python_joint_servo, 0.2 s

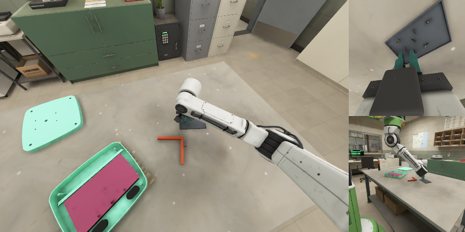R joints 52 45 -88 105 46 -102 89, 809 -1 793, 0 1 -100, -66 -76 -1, 17. Torso joints 437. Base. Head -20 56. Camera 509 171 1346, 52 -19 -83, -34 -94 0
arm.servo_j([0.905, 0.778, -1.539, 1.835, 0.805, -1.777, 1.548])
arm.gripper.move(0.017)
torso.move(0.437)
base.move(0.000, 0.000, 0.000)
head.move(-0.347, 0.979)

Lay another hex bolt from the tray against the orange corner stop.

arm.servo_j([0.907, 0.766, -1.550, 1.823, 0.788, -1.764, 1.542])
arm.gripper.move(0.011)
